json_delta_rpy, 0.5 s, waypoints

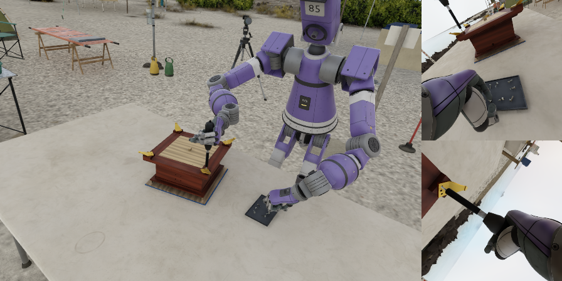R 694 -158 287, 85 -52 -8, 51 85 -7, 0, tips 12 50 118, 20 32 117, 6 41 73, -10 38 70. L 518 131 26, -16 -7 -99, -42 91 1, 3, tips 18 -34 107, 18 -60 108, 7 -43 74, -10 -40 66. Base. Camera 1339 376 763, -71 -50 -49, -61 79 7

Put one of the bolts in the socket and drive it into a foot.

{"right": {"position": {"x": -0.3, "y": -2.3, "z": -0.8}, "rotation": {"roll": 0.1, "pitch": -0.2, "yaw": 0.0}, "thumb": {"thumb_x": 16.9, "thumb_y": 19.7, "thumb_z": -11.8}, "index": {"index_x": 2.6, "index_y": -12.3, "index_z": -8.8}, "middle": {"middle_x": 0.0, "middle_y": 1.1, "middle_z": -2.5}, "ring": {"ring_x": 0.0, "ring_y": 1.3, "ring_z": -5.6}}, "left": {"position": {"x": -0.1, "y": 0.1, "z": 0.1}, "grip": 0.02, "thumb": {"thumb_x": 0.1, "thumb_y": -0.1, "thumb_z": 0.0}, "index": {"index_x": 0.1, "index_y": 0.3, "index_z": -0.1}, "middle": {"middle_x": -0.1, "middle_y": -0.2, "middle_z": -0.7}, "ring": {"ring_x": 0.0, "ring_y": 0.0, "ring_z": -0.3}}, "base": {"forward": 0.1, "left": -0.1, "turn_left": 0.0}}
